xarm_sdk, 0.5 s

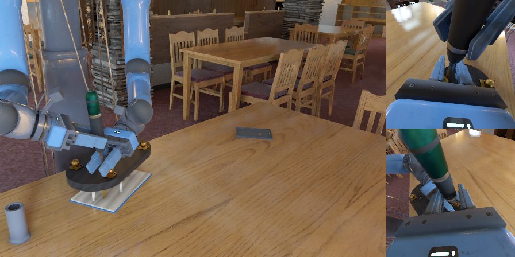R 523 -122 213, 10 91 -40, 99 -13 -6, 37. L 530 -132 136, 47 -79 -39, -87 -50 -4, 29. Base. Camera 1292 -403 573, -74 55 -38, 58 81 3
right.set_servo_cartesian([522.7, -122.3, 213.4, -171.9, -66.3, 74.9])
right.set_gripper_position(337)
left.set_servo_cartesian([529.8, -131.6, 136.1, -174.8, -67.2, -64.9])
left.set_gripper_position(261)
base.move(0.0, 0.0, 0.0)

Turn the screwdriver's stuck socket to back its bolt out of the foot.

right.set_servo_cartesian([523.5, -121.6, 213.2, -171.8, -66.3, 74.7])
right.set_gripper_position(563)
left.set_servo_cartesian([528.4, -132.3, 134.8, -176.2, -67.0, -70.7])
left.set_gripper_position(216)
